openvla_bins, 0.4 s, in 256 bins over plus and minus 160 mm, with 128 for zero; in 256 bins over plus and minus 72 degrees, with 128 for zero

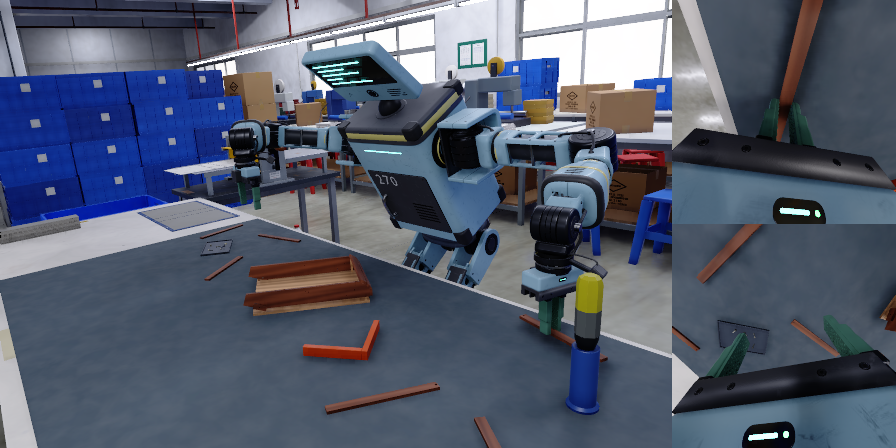R -279 -69 1615, 8 96 27, 54 19 -82, 104. L 423 201 976, 7 96 26, -92 17 -35, 15. Base. Camera 513, -8 -96 -27

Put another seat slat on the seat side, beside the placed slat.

100 127 176 133 184 143 200 120 78 119 129 133 129 18 128 128 128
